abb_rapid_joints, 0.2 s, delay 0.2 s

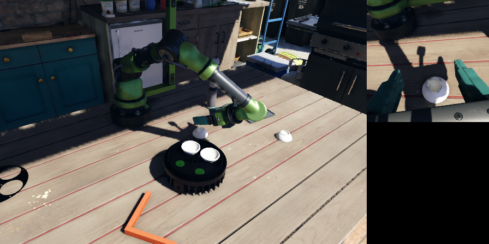R joints 0 57 35 82 -54 134 -20, 277 161 92, -86 -15 -49, -16 99 -1, 80. Camera 861 -393 590, -66 51 -55, 59 80 4
MoveAbsJ [-0.3,56.7,35.1,82.3,-54.2,133.6,-19.5], vmax, fine, tool0;
g_MoveTo 80.0;

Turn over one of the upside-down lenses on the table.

MoveAbsJ [-1.4,60.6,34.3,81.4,-53.1,130.3,-18.5], vmax, fine, tool0;
